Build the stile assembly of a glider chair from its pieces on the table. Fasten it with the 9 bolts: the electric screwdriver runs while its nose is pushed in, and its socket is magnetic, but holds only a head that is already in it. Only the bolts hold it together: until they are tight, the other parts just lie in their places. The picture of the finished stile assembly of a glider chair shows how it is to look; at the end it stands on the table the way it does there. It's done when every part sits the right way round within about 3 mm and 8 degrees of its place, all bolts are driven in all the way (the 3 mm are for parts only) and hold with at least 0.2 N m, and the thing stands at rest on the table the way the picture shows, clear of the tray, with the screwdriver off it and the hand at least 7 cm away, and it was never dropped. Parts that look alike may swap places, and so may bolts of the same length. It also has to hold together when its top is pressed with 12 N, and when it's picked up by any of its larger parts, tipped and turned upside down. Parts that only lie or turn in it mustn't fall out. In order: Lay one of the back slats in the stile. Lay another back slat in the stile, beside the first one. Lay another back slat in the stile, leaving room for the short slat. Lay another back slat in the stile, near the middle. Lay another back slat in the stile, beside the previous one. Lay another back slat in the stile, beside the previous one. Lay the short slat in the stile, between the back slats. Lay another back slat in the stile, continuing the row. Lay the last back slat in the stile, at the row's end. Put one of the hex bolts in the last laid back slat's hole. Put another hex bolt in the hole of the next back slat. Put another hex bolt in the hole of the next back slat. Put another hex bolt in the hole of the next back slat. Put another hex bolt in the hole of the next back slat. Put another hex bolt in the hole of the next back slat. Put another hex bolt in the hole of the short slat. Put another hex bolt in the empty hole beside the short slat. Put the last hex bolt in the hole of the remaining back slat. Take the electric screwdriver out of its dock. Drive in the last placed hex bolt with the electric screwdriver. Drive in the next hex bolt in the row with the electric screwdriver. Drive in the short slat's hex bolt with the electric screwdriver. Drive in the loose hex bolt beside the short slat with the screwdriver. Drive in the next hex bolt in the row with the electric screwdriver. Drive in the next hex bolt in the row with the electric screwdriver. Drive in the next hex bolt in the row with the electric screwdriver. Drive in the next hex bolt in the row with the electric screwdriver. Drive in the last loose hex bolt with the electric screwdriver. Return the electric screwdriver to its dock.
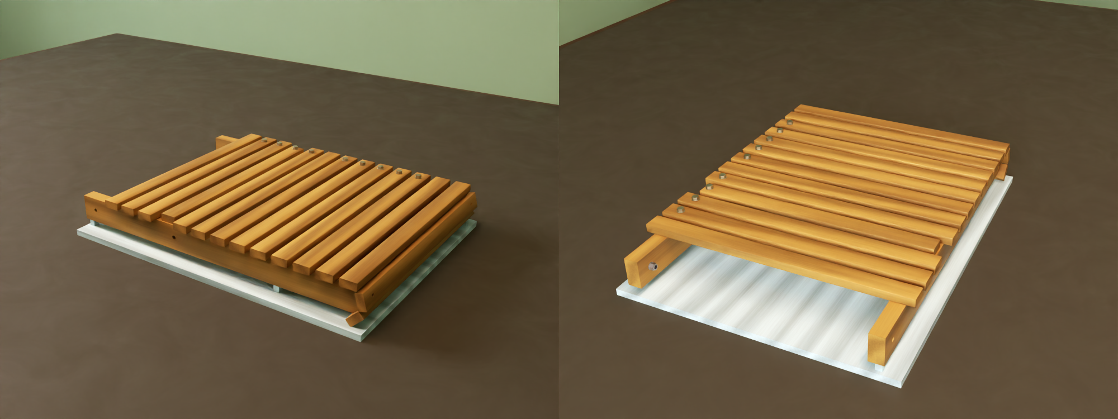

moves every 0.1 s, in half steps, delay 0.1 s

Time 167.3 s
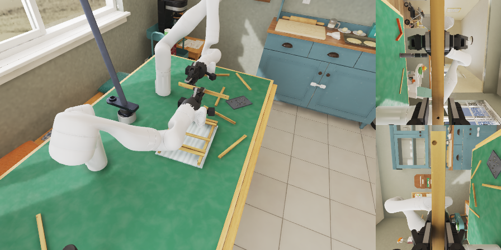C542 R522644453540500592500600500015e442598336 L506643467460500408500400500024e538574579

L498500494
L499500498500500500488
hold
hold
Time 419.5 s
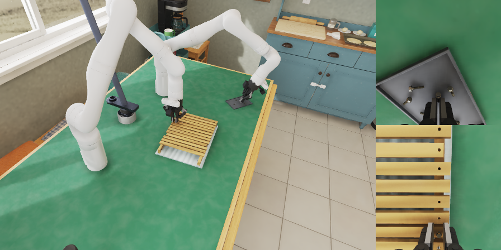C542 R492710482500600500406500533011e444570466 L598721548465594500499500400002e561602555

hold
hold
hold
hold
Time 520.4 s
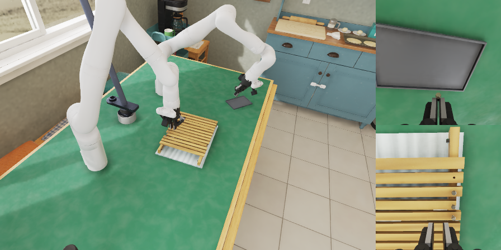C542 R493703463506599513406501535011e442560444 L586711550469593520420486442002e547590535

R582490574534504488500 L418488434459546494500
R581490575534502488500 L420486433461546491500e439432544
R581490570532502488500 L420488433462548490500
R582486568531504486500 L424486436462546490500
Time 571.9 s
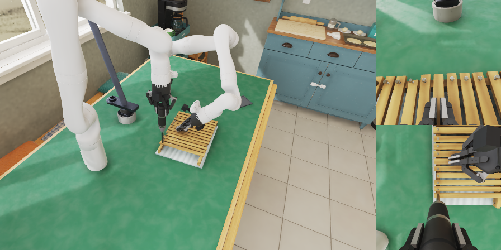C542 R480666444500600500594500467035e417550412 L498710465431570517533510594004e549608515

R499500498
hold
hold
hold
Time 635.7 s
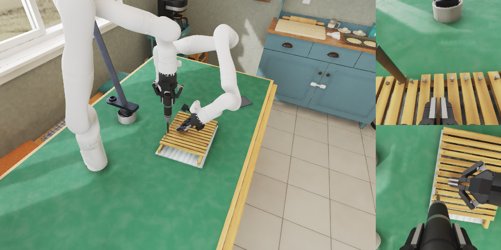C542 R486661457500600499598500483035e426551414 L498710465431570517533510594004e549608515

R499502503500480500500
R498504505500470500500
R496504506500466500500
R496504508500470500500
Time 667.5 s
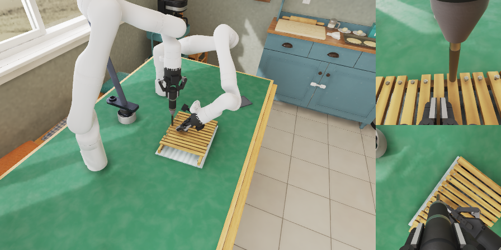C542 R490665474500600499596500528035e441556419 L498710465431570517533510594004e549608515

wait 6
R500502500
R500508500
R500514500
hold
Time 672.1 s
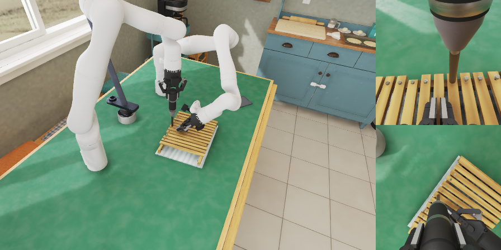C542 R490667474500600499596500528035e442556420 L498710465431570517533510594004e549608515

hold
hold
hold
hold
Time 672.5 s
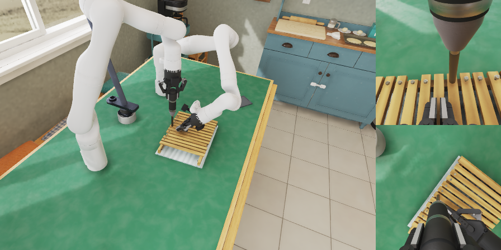C542 R490667474500600499596500528035e442556420 L498710465431570517533510594004e549608515

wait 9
R499508498
R499498498
R500486500
R503478501
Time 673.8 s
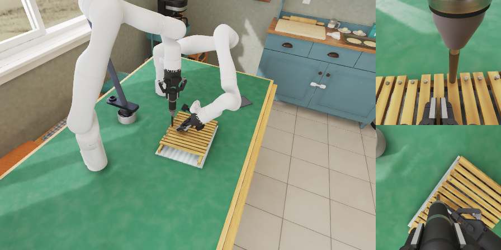C542 R490666474500600499596500528035e442556420 L498710465431570517533510594004e549608515

R507472506
R511474513
R513490517500498500500
R510498511
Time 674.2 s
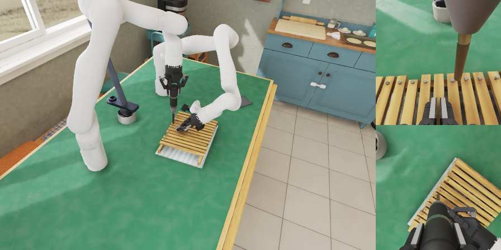C542 R491662476500600499596500528035e442556420 L498710465431570517533510594004e549608515

hold
hold
hold
hold
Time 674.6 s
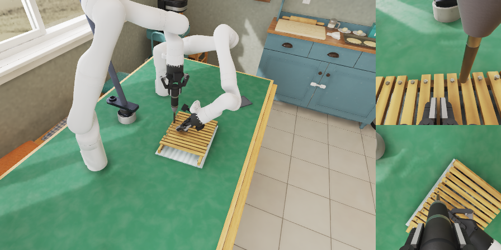C542 R493662477500600499596500528035e444557421 L498710465431570517533510594004e549608515

hold
hold
hold
hold
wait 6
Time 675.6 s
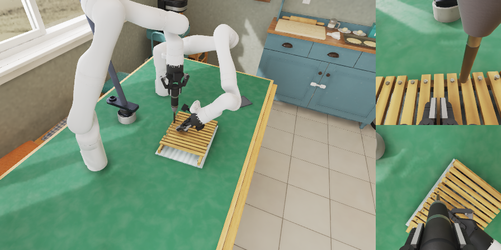C542 R493662477500600499596500528035e443557420 L498710465431570517533510594004e549608515

hold
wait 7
R498498501500502500500
R499498503500510500500
R498500507500520500500
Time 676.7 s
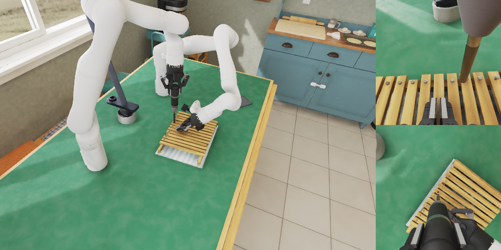C542 R492662477500600499596500527035e443557420 L498710465431570517533510594004e549608515

R499500509500526500500
R498500507500526500500
R498500507500516500500
R498502505
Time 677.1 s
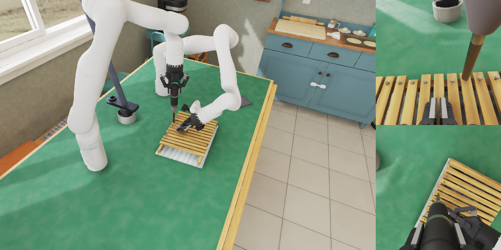C542 R492663479500600499599500510035e443557422 L498710465431570517533510594004e549608515

R499502503
R500504500
R500504500
R500504500
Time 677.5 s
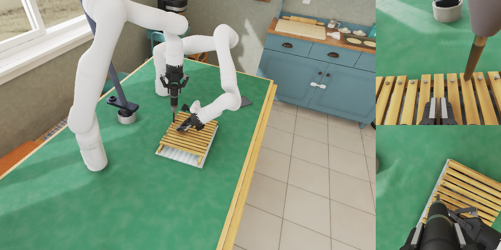C542 R492664479500600499600500509035e444557423 L498710465431570517533510594004e549608515

R500502500
hold
hold
R501498502
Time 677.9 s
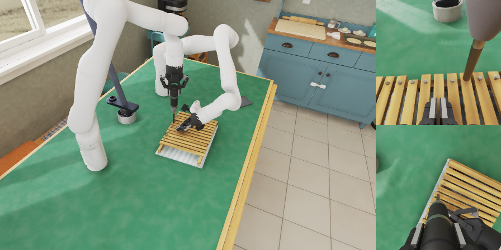C542 R492665479500600499600500509035e444557423 L498710465431570517533510594004e549608515

hold
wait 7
R500500500
R500504500
R500506500
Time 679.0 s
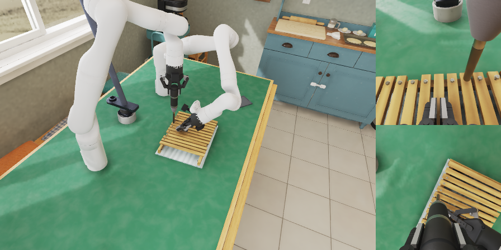C542 R492665479500600499600500509035e444557423 L498710465431570517533510594004e549608515

R500510500
hold
R499508498
R499508498
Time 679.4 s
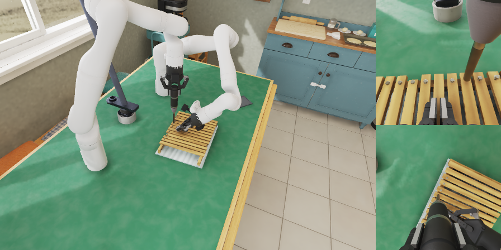C542 R492665479500600499600500509035e445557423 L498710465431570517533510594004e549608515

R499510498
R500510500
R500510500
R500510500
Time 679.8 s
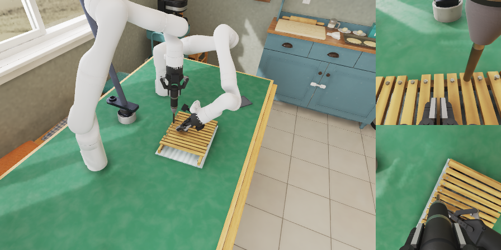C542 R492666479500600499600500509035e445557423 L498710465431570517533510594004e549608515

hold
R499510498
R499510498
R499512498
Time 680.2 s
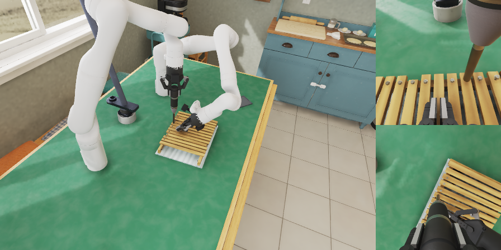C542 R492666479500600499600500509035e445557423 L498710465431570517533510594004e549608515

hold
hold
hold
hold
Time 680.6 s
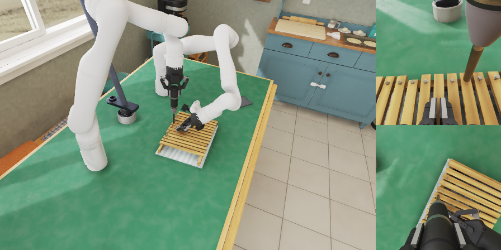C542 R492666479500600499600500509035e445557423 L498710465431570517533510594004e549608515

hold
R500512500
hold
hold
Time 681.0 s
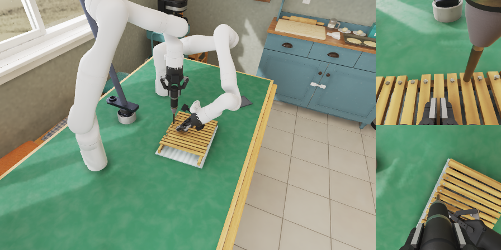C542 R492666479500600499600500509035e445557423 L498710465431570517533510594004e549608515

R499512498
hold
hold
hold
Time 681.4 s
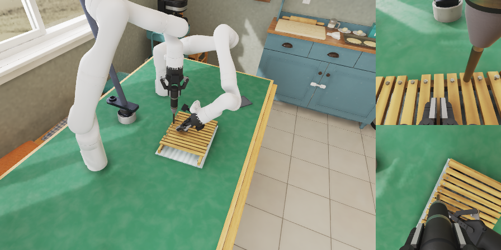C542 R492666479500600499600500509035e445557423 L498710465431570517533510594004e549608515

hold
hold
hold
R499512498
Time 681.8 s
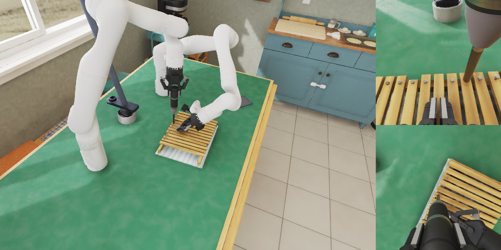C542 R492667479500600499600500509035e445557423 L498710465431570517533510594004e549608515

hold
hold
hold
hold
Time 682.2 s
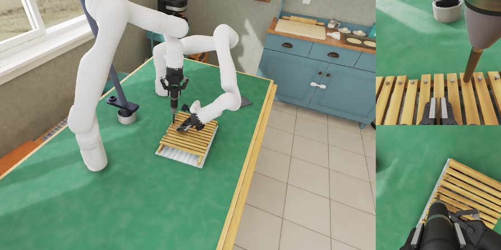C542 R492667479500600499600500509035e445557423 L498710465431570517533510594004e549608515

hold
hold
hold
R498512501
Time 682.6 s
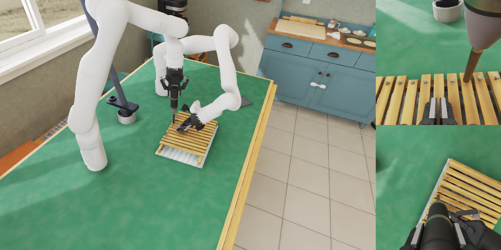C542 R492667479500600499600500509035e445557423 L498710465431570517533510594004e549608515

hold
hold
hold
R499510498
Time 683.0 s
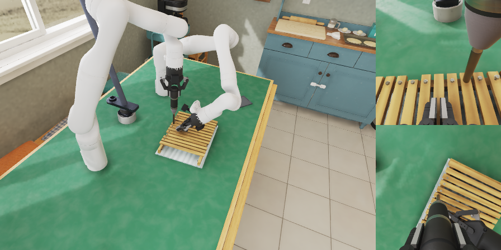C542 R492667480500600499600500510035e445557424 L498710465431570517533510594004e549608515

hold
hold
hold
hold
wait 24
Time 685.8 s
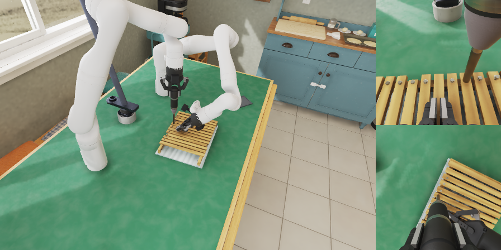C542 R492667479500600499600500509035e445557423 L498710465431570517533510594004e549608515

hold
hold
hold
hold
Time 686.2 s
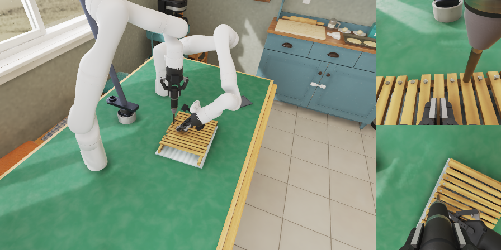C542 R492667479500600499600500509035e445557423 L498710465431570517533510594004e549608515

hold
hold
hold
hold
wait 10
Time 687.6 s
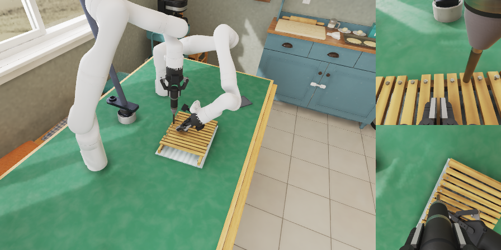C542 R492667479500600499600500509035e445557423 L498710465431570517533510594004e549608515

hold
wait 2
R499498498
R500486500
R501478502
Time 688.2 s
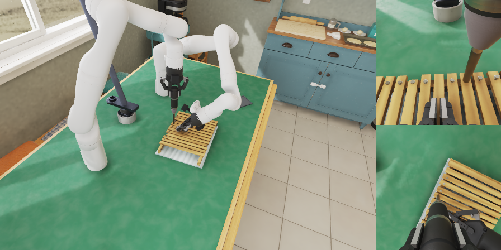C542 R492667479500600499600500509035e445557423 L498710465431570517533510594004e549608515

R504472505
R509474512
R512490515
R509498512
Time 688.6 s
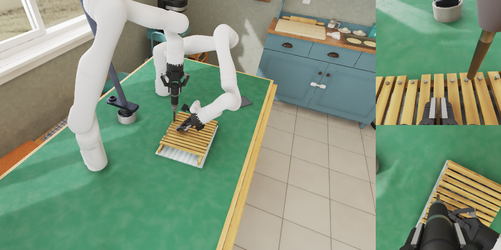C542 R492662480500600499600500509035e444557423 L498710465431570517533510594004e549608515

hold
hold
hold
hold
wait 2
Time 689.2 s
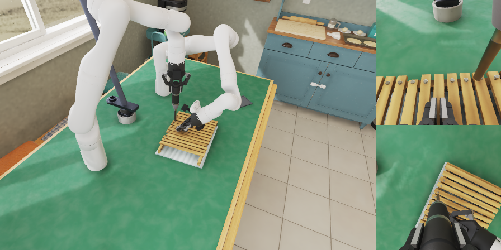C542 R494662482500600499600500509035e446558424 L498710465431570517533510594004e549608515

hold
hold
hold
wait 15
R500498506
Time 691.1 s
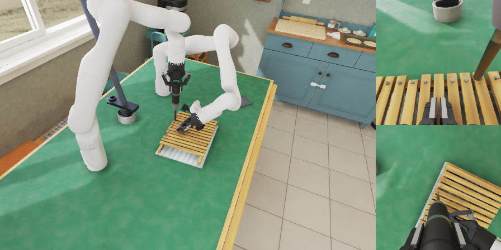C542 R494662482500600499600500509035e446558424 L498710465431570517533510594004e549608515

R500500511
R500502511
R500504506
R499504504
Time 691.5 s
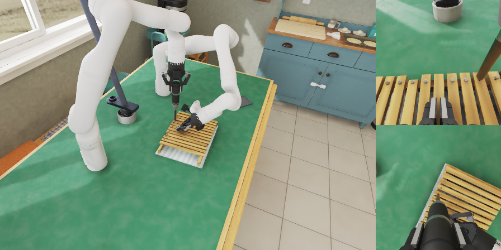C542 R494663483500600499600500509035e447558425 L498710465431570517533510594004e549608515

R498504501
R500502500
R500502500
hold
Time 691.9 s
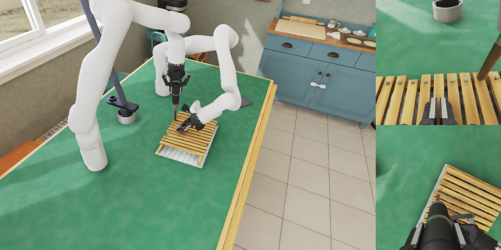C542 R494664484500600499600500509035e447559426 L498710465431570517533510594004e549608515

R500500500
hold
R501498502
R501498502
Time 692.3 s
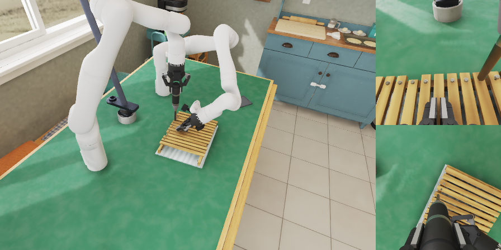C542 R494665484500600500600500509035e448559426 L498710465431570517533510594004e549608515

hold
hold
hold
hold
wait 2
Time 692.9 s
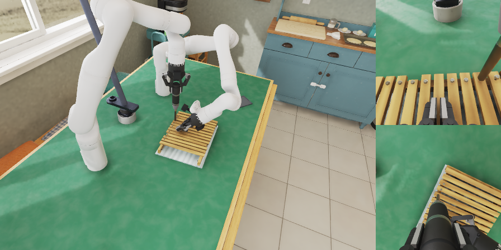C542 R494665484500600499600500509035e448559426 L498710465431570517533510594004e549608515

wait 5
R500502500
R500508500
R500512500
R500514500
hold
R499512498
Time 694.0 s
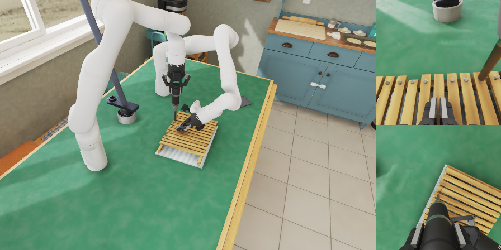C542 R494665484500600499600500509035e448559426 L498710465431570517533510594004e549608515

hold
hold
R499512498
hold
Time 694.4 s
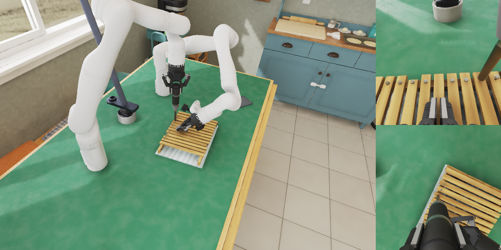C542 R494666484500600499600500509035e448559426 L498710465431570517533510594004e549608515

hold
hold
R499512498
hold
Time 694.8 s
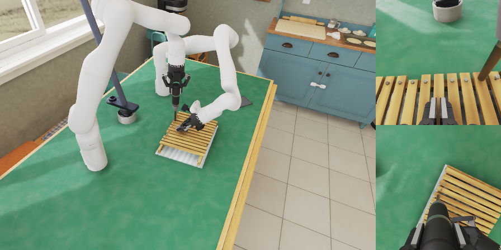C542 R494666484500600499600500509035e448559426 L498710465431570517533510594004e549608515

hold
hold
R500512500
hold
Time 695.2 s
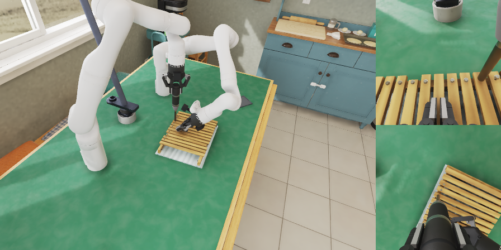C542 R494666484500600499600500509035e448559426 L498710465431570517533510594004e549608515

R499512498
hold
R499512498
hold
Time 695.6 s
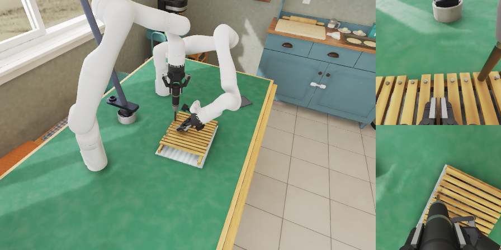C542 R494666484500600499600500509035e448559426 L498710465431570517533510594004e549608515

hold
R499512498
hold
R499512498
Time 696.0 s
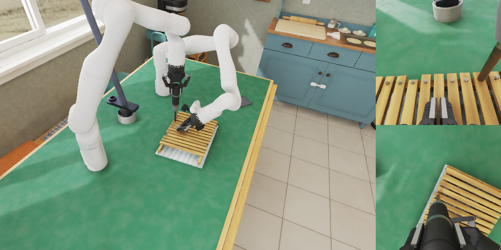C542 R494666484500600499600500509035e449559426 L498710465431570517533510594004e549608515

hold
R499512498
hold
R499512498
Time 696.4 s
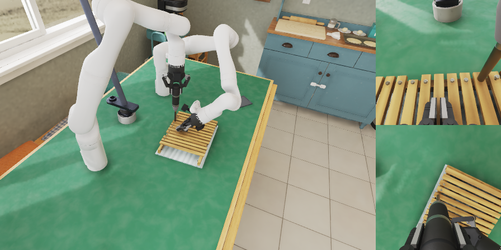C542 R494667484500600499600500509035e449559426 L498710465431570517533510594004e549608515

hold
hold
R499512498
hold
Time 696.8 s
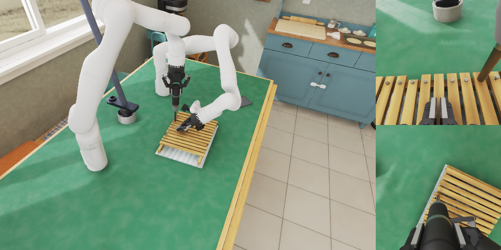C542 R494667484500600499600500509035e449559426 L498710465431570517533510594004e549608515

hold
hold
hold
R500512500
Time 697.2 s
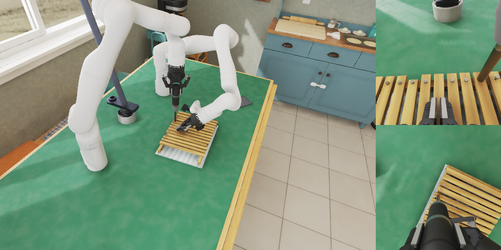C542 R494667484500600499600500509035e449559426 L498710465431570517533510594004e549608515

hold
hold
R499512498
hold
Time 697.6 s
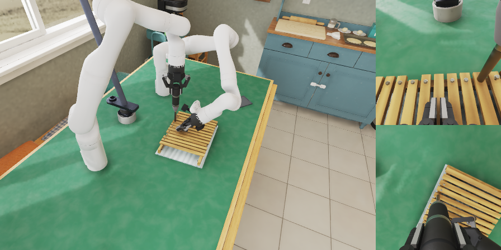C542 R494667485500600499600500509035e449559427 L498710465431570517533510594004e549608515

hold
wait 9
R499512498
R499508498
R499496498
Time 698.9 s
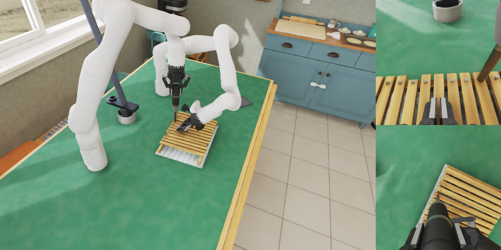C542 R494667484500600499600500509036e449559426 L498710465431570517533510594004e549608515

R500484500
R501478502
R505472507
R510478516
